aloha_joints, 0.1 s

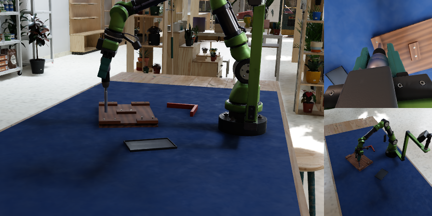R joints -9 22 5 91 -23 60 -12, 486 105 192, 29 1 -96, 22 -97 5, 37. Camera -34 1545 434, 20 -95 -23, -98 -21 2
[-0.163, 0.376, 0.093, 1.591, -0.395, 1.044, -0.206, 0.39]

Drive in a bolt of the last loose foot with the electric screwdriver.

[-0.125, 0.379, 0.106, 1.586, -0.346, 1.038, -0.256, 0.00]
